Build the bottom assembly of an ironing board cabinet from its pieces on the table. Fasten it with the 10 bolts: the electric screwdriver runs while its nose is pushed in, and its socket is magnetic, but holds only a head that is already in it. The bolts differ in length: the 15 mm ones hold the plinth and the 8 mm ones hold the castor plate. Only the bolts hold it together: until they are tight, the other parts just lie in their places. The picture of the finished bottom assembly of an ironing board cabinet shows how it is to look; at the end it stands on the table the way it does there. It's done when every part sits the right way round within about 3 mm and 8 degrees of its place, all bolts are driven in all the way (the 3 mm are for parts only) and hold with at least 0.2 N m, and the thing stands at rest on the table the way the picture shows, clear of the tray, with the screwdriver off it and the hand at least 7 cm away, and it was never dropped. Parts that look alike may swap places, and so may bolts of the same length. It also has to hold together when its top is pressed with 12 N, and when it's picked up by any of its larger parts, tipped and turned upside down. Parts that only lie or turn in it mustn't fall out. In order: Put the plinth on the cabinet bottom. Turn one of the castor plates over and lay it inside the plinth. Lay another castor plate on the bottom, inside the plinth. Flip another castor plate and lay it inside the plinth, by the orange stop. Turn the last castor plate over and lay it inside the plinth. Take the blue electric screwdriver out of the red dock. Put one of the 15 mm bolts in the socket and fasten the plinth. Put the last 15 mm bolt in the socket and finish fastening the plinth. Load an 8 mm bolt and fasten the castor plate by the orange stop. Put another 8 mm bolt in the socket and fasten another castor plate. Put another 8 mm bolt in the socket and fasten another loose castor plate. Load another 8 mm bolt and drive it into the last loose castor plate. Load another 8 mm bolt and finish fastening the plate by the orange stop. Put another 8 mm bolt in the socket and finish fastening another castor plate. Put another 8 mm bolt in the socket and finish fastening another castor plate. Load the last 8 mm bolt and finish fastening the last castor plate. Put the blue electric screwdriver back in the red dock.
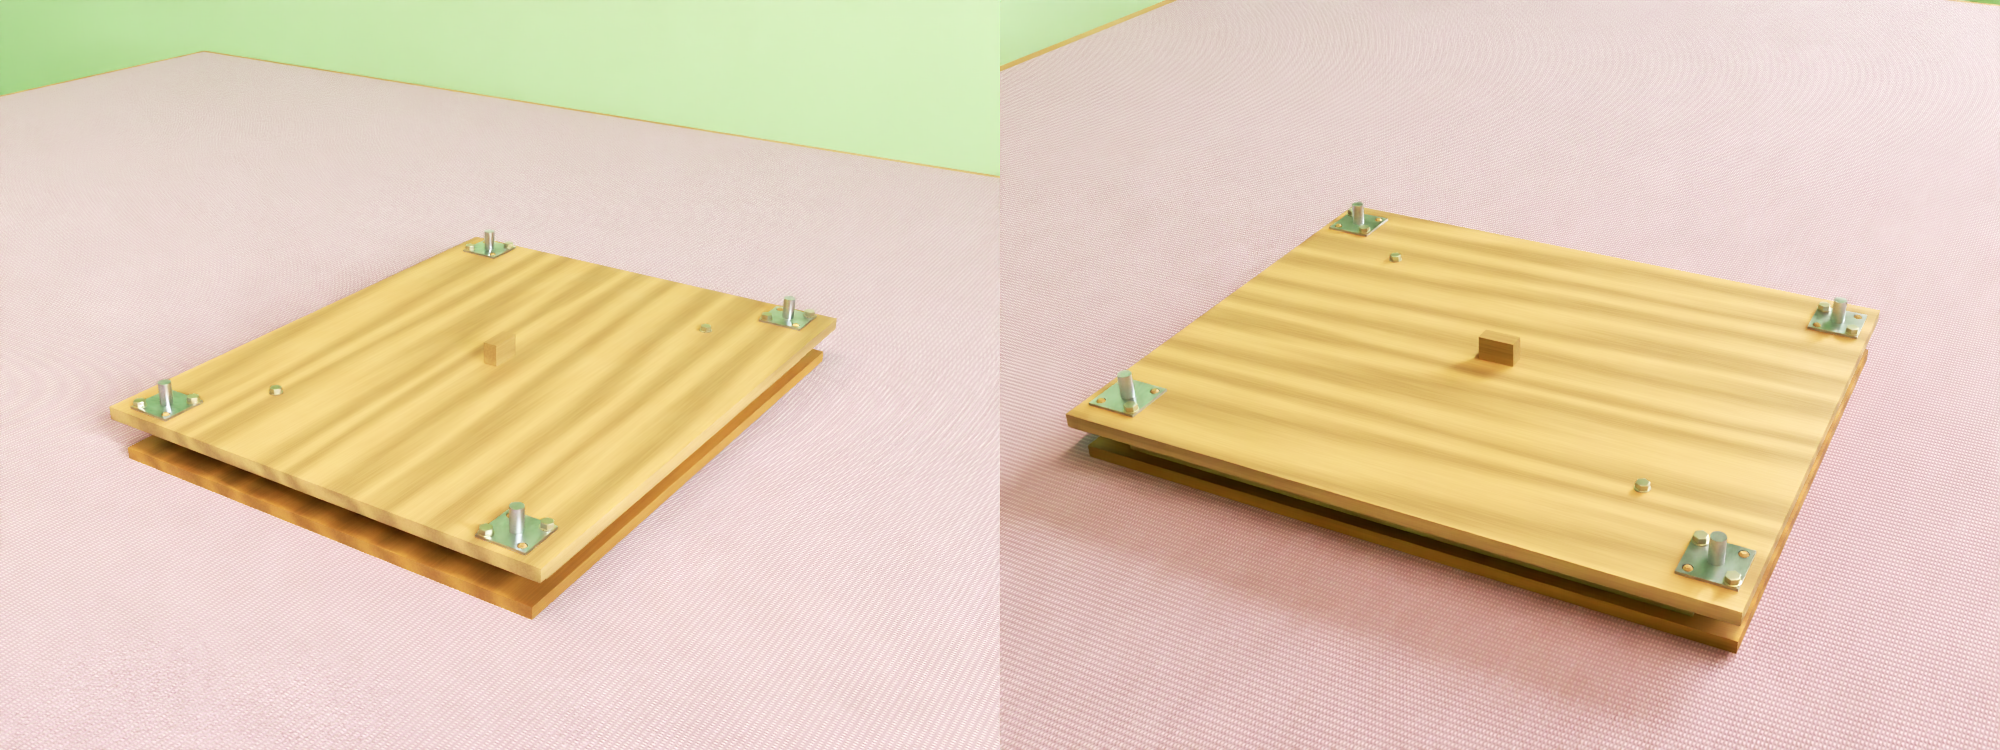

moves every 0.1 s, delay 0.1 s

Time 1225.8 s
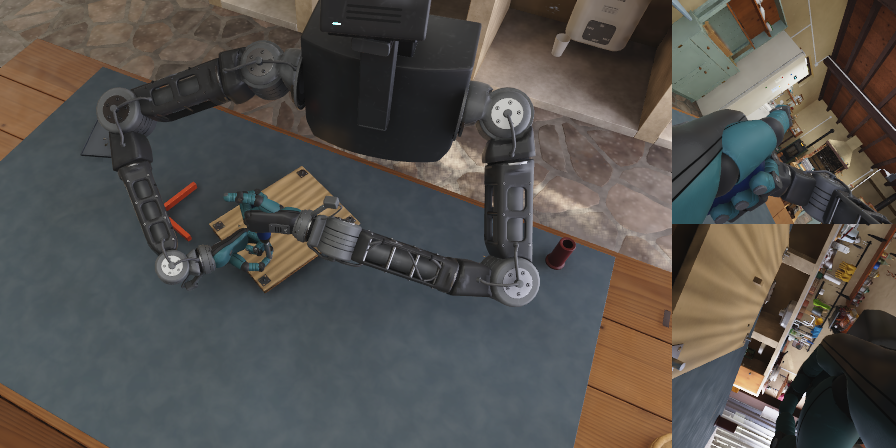C557 R461761395594520474527497596000t517538606i519551608m507544567r490541560e383707456 L452707408447494584584505553000t555400578i522467565m505467568r489470565e584736370

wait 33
L500501499
hold
hold
L500500500
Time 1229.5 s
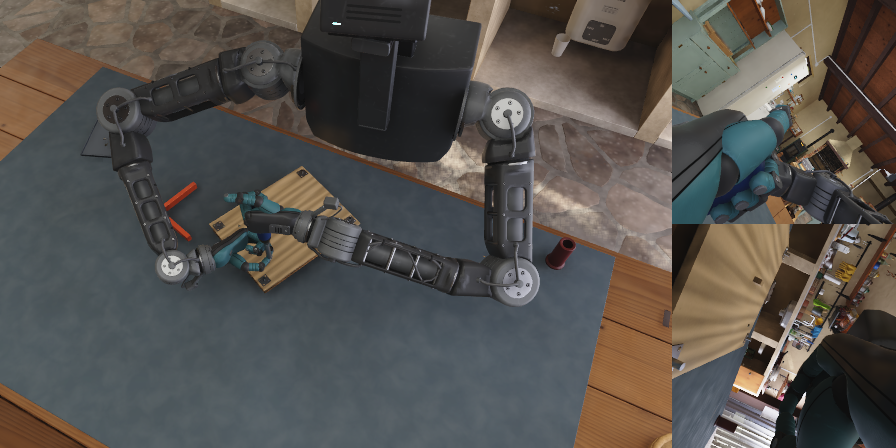C557 R461761395594520474527497596000t517538606i519551608m507544567r490541560e383707456 L452707408447494584584505553000t555400578i522467565m505467568r489470565e584736370

hold
Rt501502499
L500500500
L500501500
hold
Rt500502499
